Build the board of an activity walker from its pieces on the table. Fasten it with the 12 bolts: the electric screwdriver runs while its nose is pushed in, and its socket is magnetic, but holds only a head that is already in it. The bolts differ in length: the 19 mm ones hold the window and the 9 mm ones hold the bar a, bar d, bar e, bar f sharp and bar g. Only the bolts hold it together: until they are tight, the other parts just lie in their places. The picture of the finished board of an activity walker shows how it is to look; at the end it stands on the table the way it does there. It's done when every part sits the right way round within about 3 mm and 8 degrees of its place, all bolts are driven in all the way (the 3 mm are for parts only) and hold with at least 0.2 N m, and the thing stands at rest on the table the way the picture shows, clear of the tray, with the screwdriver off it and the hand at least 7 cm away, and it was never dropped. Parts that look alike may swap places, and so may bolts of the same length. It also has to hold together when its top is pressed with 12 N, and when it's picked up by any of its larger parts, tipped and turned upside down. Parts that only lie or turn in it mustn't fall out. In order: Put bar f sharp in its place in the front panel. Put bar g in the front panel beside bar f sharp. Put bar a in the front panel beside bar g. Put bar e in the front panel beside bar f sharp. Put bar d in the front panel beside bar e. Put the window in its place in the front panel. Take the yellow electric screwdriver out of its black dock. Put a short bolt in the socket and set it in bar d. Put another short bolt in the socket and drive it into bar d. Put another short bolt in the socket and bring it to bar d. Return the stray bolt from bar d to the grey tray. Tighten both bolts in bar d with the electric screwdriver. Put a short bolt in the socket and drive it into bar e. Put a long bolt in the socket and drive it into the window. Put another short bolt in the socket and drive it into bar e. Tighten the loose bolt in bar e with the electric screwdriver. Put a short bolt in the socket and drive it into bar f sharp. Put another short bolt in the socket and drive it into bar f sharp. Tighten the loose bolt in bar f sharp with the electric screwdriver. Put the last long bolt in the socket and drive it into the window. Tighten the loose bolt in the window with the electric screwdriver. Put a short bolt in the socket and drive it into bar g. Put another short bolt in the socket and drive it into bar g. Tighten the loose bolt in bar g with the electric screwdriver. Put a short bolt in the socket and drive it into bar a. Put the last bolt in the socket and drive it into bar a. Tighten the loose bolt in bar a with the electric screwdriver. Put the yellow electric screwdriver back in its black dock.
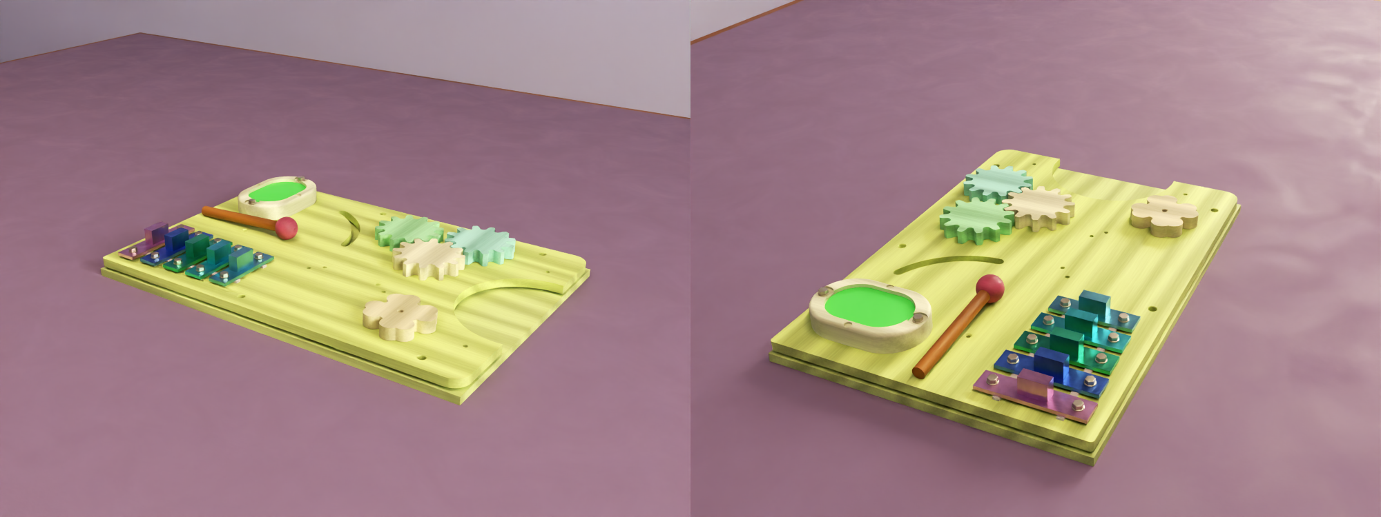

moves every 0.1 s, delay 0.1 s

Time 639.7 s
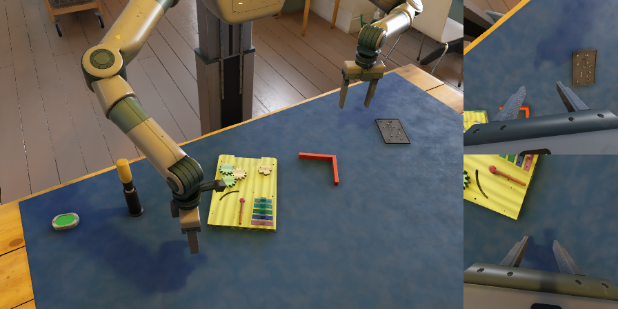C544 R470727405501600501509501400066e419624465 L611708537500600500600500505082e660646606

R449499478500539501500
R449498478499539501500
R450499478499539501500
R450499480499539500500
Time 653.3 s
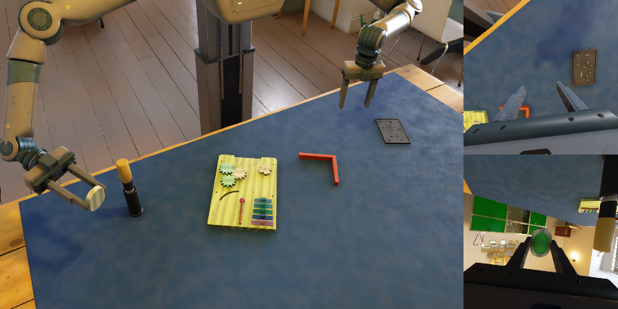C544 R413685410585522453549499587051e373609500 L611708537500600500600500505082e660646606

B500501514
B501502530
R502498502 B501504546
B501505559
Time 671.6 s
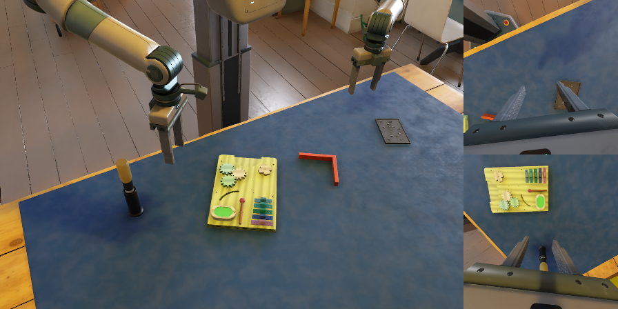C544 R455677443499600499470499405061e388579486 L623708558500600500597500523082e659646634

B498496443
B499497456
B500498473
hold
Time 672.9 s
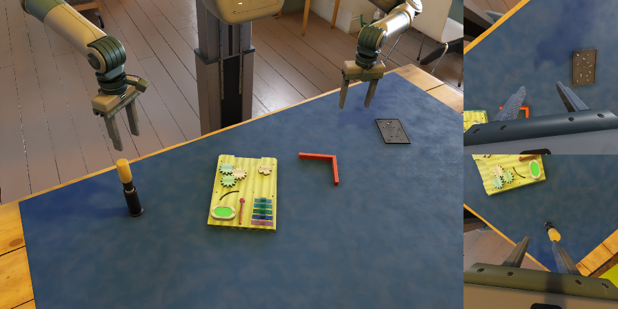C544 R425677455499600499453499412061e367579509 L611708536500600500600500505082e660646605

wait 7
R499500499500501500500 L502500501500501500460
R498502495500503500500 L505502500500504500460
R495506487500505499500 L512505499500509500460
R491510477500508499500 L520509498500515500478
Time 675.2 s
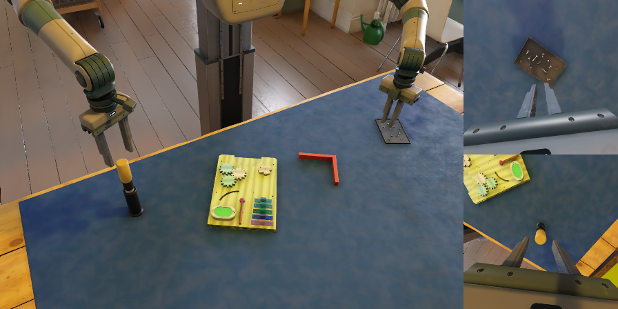C544 R421681444500600499441500419061e368586505 L646725532499600500566501425020e665637612

L503501501
hold
L500499501500500500500
hold
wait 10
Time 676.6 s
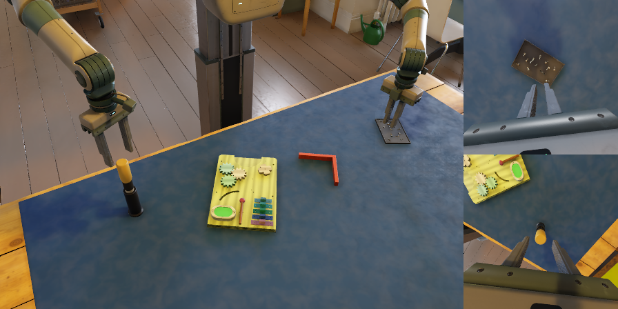C544 R421681444500600499441500419061e368585505 L647725532500600500563500422020e665636612

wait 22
R500500501
R500506501
R500515500501499500500
R500528500
R501538500
R501544500
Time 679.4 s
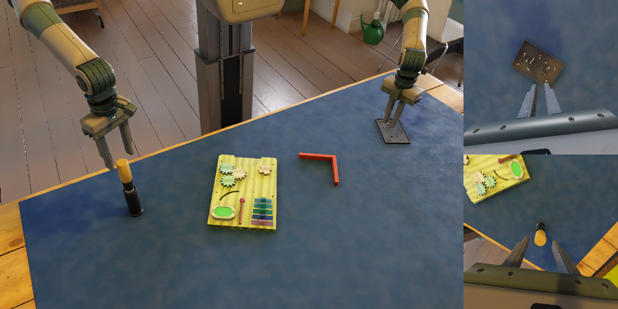C544 R421686444500600500442500419061e368588504 L647725532500600500563500422020e665636612

R500544501
R500537502
R500527501
R500515501
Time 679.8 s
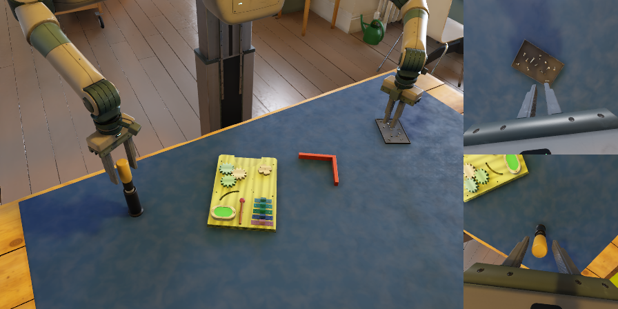C544 R421700443501600501442501419061e370595501 L647725531500600500563500422020e665636612

hold
hold
hold
R500499501500500500460
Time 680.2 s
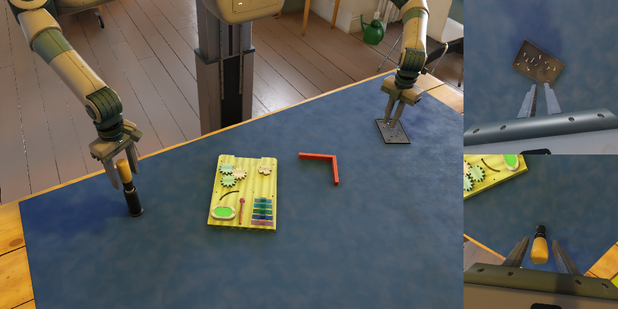C544 R421704443500600500442501419061e371598501 L647725532500600500563500422020e665636612

R500499501500500500460
R500499501500500500460
R500499500499500500466
hold
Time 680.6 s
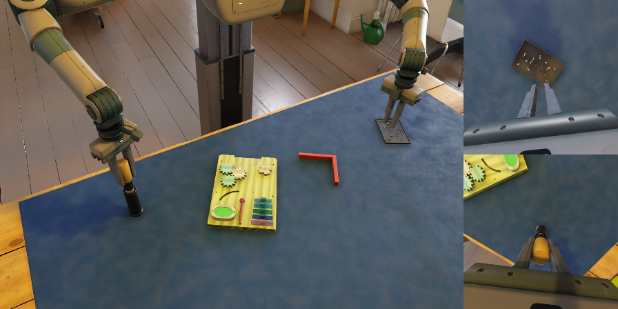C544 R421704444501600501442501418035e371598500 L647725532500600500563500422020e665636612

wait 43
L500500500500500500489
R500495500 L501500501500498500500
R500490500 L501500501500495499500
R500478500 L502500503499488498500
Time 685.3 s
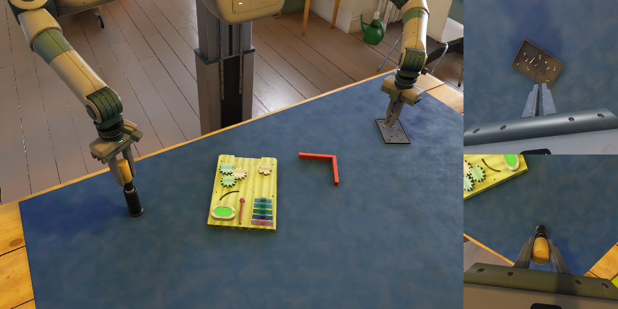C544 R421704444501600501442501419035e371598500 L647725531500600500563500423009e665636612

R500465501 L504501504498480497500
R501450502 L506501506498472496500
R501439502 L507502506497467496500
R501431502 L508502507497463496500
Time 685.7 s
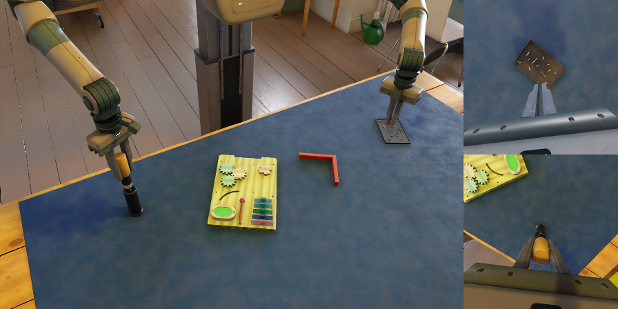C544 R421695443501600500442500419035e369593502 L648726532503600499577497436008e665637614

R502429503 L509502507496462496500
R507430503501501500500 L508502507495461496500
R516434503501503500500 L508503507494462496500
R531448504500505500500 L508503507494461496500e497505508
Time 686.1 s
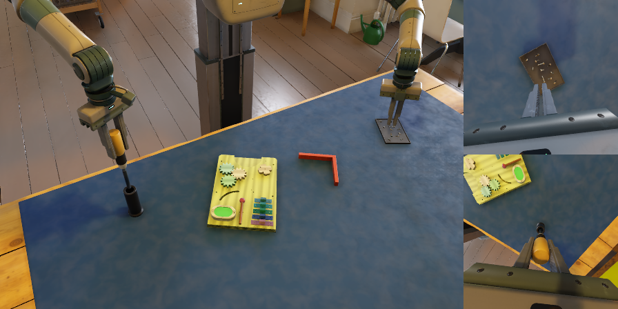C544 R422673443500600500442500419035e368583506 L651726534508600497596492472008e664639617

R548468505500507500500 L509503507493461496500
R560487507500509500500 L509502506493461496500
R566499507500511500500 L509502506492462496500
R568504507500512500500e538566455 L509502506492462497500
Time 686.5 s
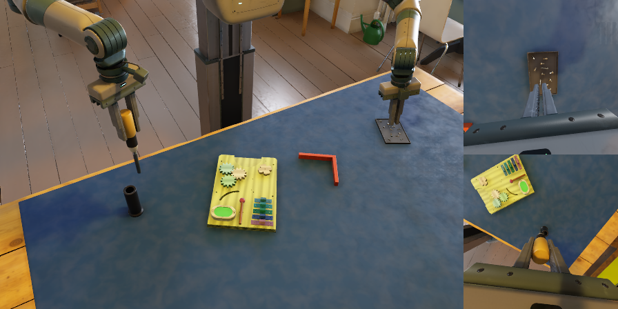C544 R434661445500600500436500423035e370592501 L653727536514599495598487516008e663641620

R570506507500512500500 L509502507491462497500
R571506508500511500500 L509502507490462497500
R572506508500511500500e554539456 L508502507490462497500
R571506508500511500500e553522458 L508502506489462497500
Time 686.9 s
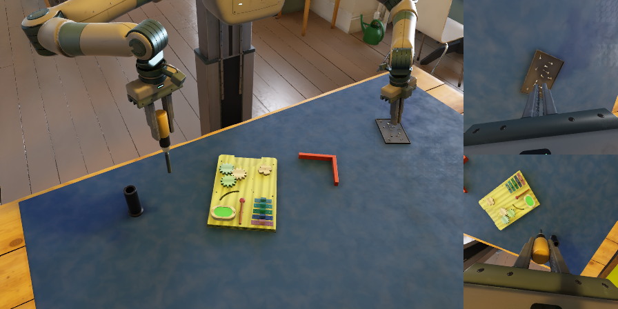C544 R456663446500600500427500432035e383612486 L656728538520598493582487556008e661644623

R570505508500511499500e552506459 L508504507488463498500
R569505507500511499500e553501460 L507509507489465498500
R569504506499511499500e555497462 L506514506490469498500
R569505506499511500500e559499465 L504517504492477499500
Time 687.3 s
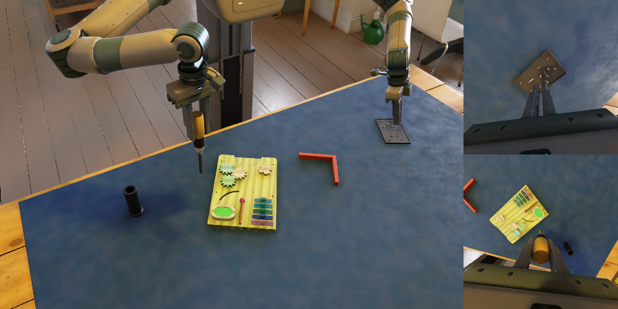C544 R479665448500600501419501442035e400617473 L659730539526596491551494586008e659647627

R569506508500511500500e561498468 L502519503495486499500
R569507509500511500500e562500471 L501515503
R568508510500511499500e563501474
R568507509499511499500e563497477
